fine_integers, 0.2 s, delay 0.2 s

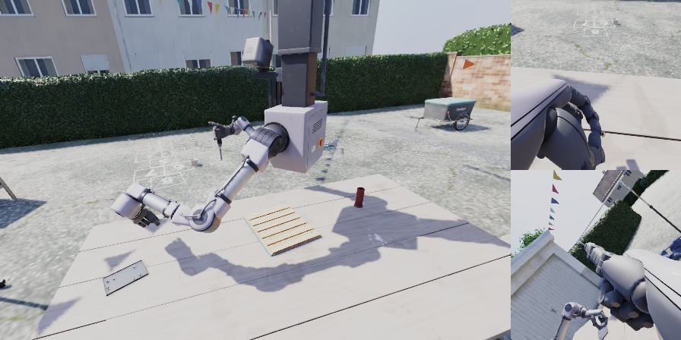R 535 -81 382, -54 84 3, 84 54 5, 0, tips 65 95 80, 21 35 64, 5 32 59, -11 30 56, -27 40 69. L 478 447 98, -34 -42 -84, -92 33 20, 0, tips 16 -42 107, 21 -51 109, 5 -44 67, -12 -41 59, -27 -39 54. Base. Camera -372 941 734, 49 -77 -41, -85 -52 -5
53498,-8053,38193,-7301,-14249,-8308,0,6544,9522,7987,2098,3466,6385,500,3162,5862,-1058,2983,5629,-2743,4036,6915,47784,44744,9788,15499,-20637,1931,0,1595,-4155,10725,2126,-5131,10865,500,-4442,6652,-1154,-4112,5935,-2748,-3921,5416,0,0,0

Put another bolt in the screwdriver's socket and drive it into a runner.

51885,-3326,37107,-6238,-14664,-7252,0,6442,9583,7985,2099,3715,6104,500,3567,5639,-1059,3111,5402,-2752,4085,6832,49446,34943,9752,14256,-18582,2535,0,1600,-4467,10609,2126,-4831,10765,500,-4343,6640,-1163,-4191,5964,-2748,-3922,5329,6,10,-2
